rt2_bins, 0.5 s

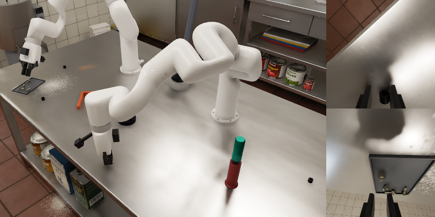R 541 -624 70, 55 16 -82, -35 94 -5, 19. L 624 171 34, -3 3 -100, -64 -77 0, 28. Camera 1080 887 861, -59 -55 -59, -68 73 0

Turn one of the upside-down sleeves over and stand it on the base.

0 128 128 128 128 128 128 202 124 131 130 82 77 134 175
